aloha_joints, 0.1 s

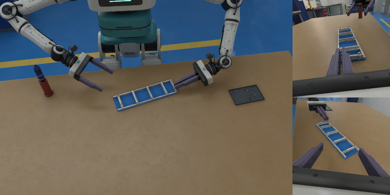R joints 61 73 -98 124 -42 10 -81, 391 -93 853, 33 84 -42, 93 -36 0, 109. L joints 20 75 -60 90 -7 54 -127, 398 255 801, 31 -92 -26, -95 -32 1, 6. Torso joints 320. Base. Camera 1350 150 1920, -62 -3 -78, 1 100 -5
[0.341, 1.315, -1.045, 1.569, -0.125, 0.938, -2.213, 0.05, 1.072, 1.270, -1.704, 2.165, -0.729, 0.179, -1.416, 0.85, 0.320, 0.000, 0.000, 0.000]

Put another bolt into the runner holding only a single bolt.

[0.338, 1.309, -1.046, 1.559, -0.127, 0.941, -2.217, 0.00, 1.073, 1.270, -1.705, 2.165, -0.729, 0.179, -1.415, 0.85, 0.320, 0.000, 0.000, 0.000]
